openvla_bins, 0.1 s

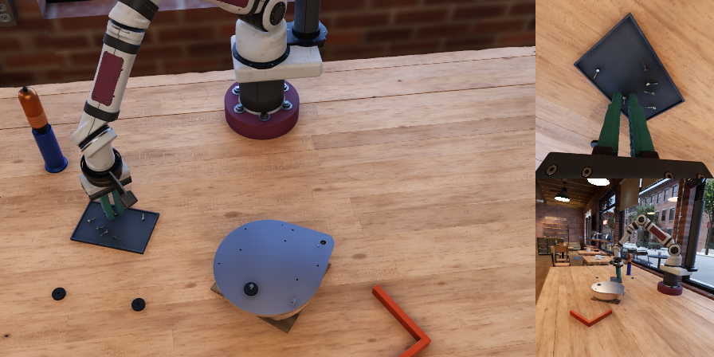R -300 64 1158, -8 54 84, -82 44 -36, 10. Camera 954, 0 -64 -77

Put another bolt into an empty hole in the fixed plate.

128 129 129 128 128 128 32
